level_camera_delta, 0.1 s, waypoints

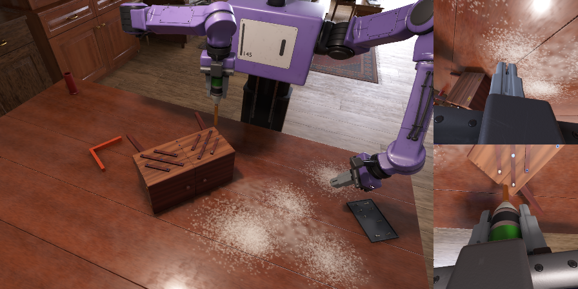R 14 457 715, 0 100 0, -99 0 12, 37. L 388 651 525, -47 84 26, -8 25 -96, 2. Base. Camera 785, 2 69 73, 100 -3 0

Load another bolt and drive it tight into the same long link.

R537463468500501500490 L371445557507519553498 B500500499
